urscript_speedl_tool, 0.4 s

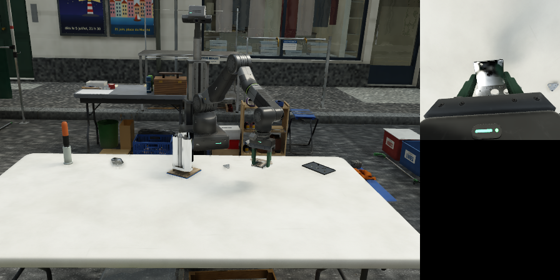R 250 640 1644, 0 100 -3, -84 2 54, 62. Base. Camera 1518, 1 31 95, 100 -2 0

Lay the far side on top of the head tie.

speedl(in_tool([0.009, 0.063, -0.038, -0.01, -0.03, -0.70]), a=5)
rq_move(135)
set_base([0.000, 0.000, 0.000])
